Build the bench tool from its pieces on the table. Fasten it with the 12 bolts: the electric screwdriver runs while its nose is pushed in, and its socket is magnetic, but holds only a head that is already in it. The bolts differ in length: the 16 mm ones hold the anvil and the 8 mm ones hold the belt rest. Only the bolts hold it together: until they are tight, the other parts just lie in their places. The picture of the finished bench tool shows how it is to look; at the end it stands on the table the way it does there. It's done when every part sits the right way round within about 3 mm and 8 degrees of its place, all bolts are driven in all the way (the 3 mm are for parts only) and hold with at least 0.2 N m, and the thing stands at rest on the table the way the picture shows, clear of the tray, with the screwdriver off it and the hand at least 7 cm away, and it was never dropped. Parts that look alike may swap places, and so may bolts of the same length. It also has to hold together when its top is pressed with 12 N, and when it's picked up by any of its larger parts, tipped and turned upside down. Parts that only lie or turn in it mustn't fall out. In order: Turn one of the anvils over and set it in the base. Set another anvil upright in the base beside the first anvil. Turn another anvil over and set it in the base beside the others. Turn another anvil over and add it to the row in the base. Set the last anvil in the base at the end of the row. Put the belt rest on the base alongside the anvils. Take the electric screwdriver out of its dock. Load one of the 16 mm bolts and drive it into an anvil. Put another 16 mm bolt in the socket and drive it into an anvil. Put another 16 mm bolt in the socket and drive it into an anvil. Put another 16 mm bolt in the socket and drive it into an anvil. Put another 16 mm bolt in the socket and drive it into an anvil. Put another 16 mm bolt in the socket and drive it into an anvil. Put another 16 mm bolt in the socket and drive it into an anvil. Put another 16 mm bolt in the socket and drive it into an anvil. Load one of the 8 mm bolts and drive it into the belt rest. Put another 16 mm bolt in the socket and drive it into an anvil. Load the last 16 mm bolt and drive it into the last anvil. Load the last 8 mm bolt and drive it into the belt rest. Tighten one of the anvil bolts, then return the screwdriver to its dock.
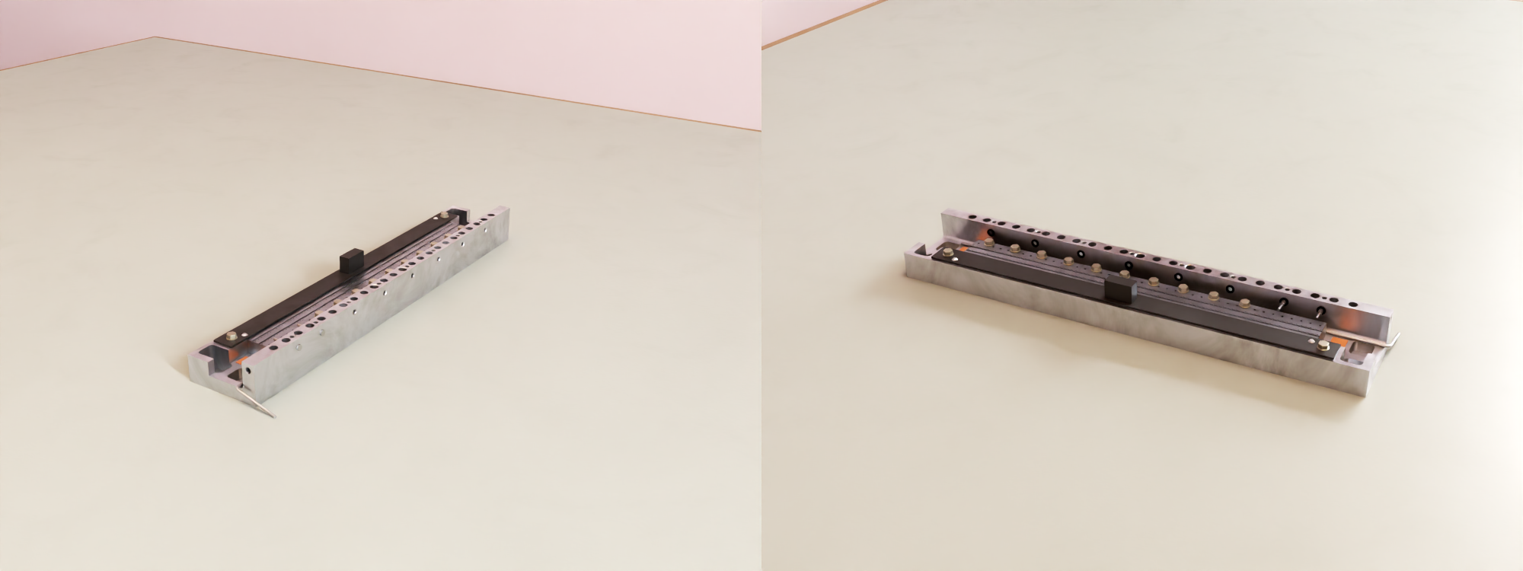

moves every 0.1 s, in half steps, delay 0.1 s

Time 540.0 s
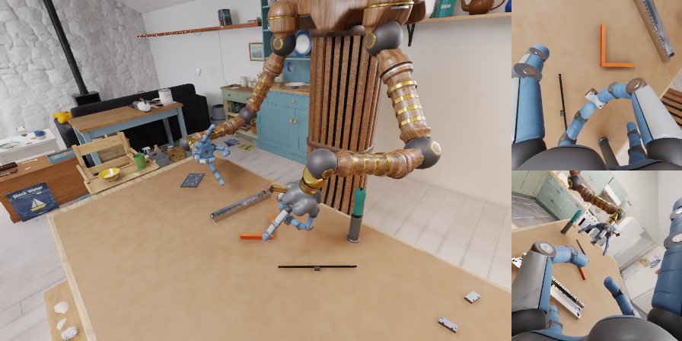C529 R451620504570500429429500430048t500466663i646500658m500533663r355500658e483608620 L520643417473592528439461569012t500516664i616500677m500484663r384500677e633597439

L445478579526498525500
L446478581526500527500e481536545
L446478581528500527500
L445478579528498525500
L445478579526498525500e476530550
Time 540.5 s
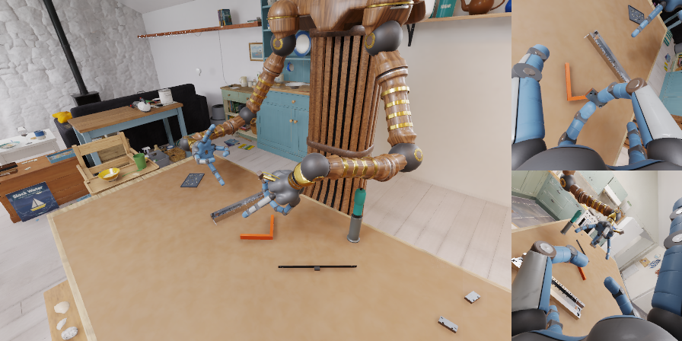C529 R451620504570500429429500430048t500466663i646500658m500533663r355500658e483608620 L501636441451571551453430553012t500516664i616500677m500484663r384500677e628607451

L447478579526498525500
L447478579528500525500
L445478579528500525500
L443478578526498525500t500489492e473520545
L443476580526498525500
